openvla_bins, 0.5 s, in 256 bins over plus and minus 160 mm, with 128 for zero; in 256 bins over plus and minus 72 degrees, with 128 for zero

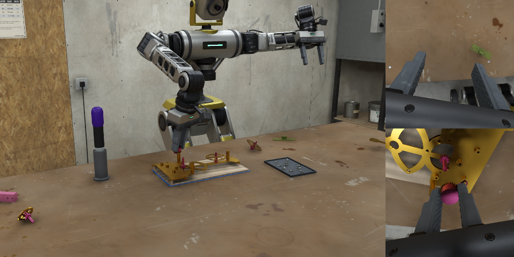R -44 54 1223, -19 90 38, -57 22 -80, 22. L 485 -269 1603, 11 98 -17, -97 7 -23, 62. Base. Camera 450, -1 -97 -25

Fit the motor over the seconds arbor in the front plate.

128 142 131 128 128 128 0 128 128 128 128 128 128 144 128 128 128
